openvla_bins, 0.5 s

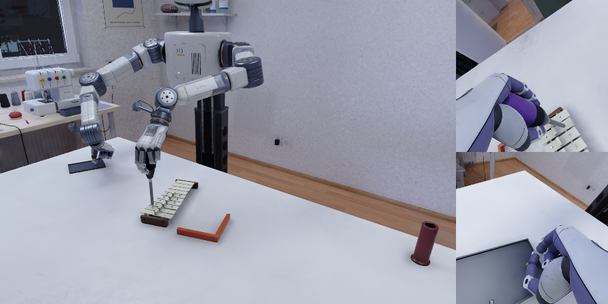R -582 46 1461, -31 84 44, 29 -36 89, 0, tips 17 40 106, 19 52 108, 7 44 64, -10 43 57, -22 41 52. L -251 49 1032, 0 92 39, 36 -36 86, 27, tips 14 -23 124, 24 -65 125, 6 -65 125, -10 -44 56, -22 -42 51. Base. Camera 617, 1 -93 -38

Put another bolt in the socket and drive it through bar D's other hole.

135 116 118 127 192 154 1 128 128 128 128 128 128 128 129 128 128 128 128 128 129 127 124 111 134 128 145 135 33 128 128 128 128 128 128 128 128 128 128 128 128 128 128 128 128 128 128
